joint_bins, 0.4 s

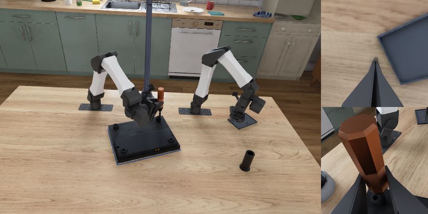R joints 42 25 96 59 21 89, 218 78 173, -63 69 -36, 74 67 0, 31. L joints -53 4 121 64 86 -64, 165 488 36, -5 -18 -98, 18 97 -18, 1. Camera 1206 47 850, -81 3 -58, 0 100 5

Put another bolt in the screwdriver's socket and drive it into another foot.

128 126 122 136 128 131 73 169 135 139 147 103 217 0
